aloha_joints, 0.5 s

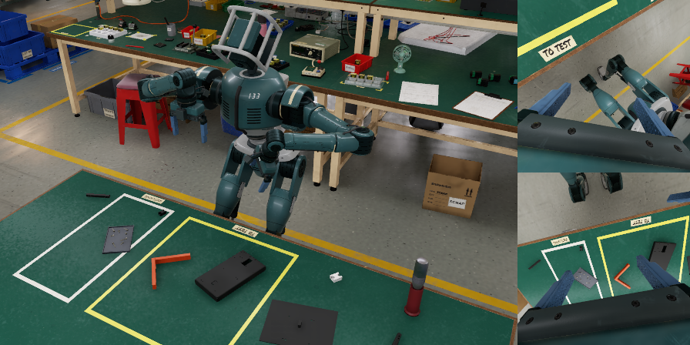R joints 106 9 -71 75 -79 115 -109, 450 -9 365, 0 0 -100, 0 100 0, 110. L joints 86 70 -81 126 -66 79 14, 326 188 188, -15 -42 -89, -63 -66 42, 110. Torso joints 336. Base. Camera 1707 978 1202, -74 -42 -53, -49 87 -1
[1.505, 1.220, -1.414, 2.199, -1.157, 1.384, 0.239, 1.00, 1.855, 0.158, -1.232, 1.311, -1.377, 2.003, -1.898, 1.00, 0.336, 0.000, 0.000, 0.000]

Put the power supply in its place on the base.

[1.606, 1.154, -1.531, 2.204, -1.442, 1.561, 0.206, 1.00, 1.838, 0.164, -1.231, 1.329, -1.387, 1.997, -1.891, 1.00, 0.342, 0.000, 0.000, 0.000]
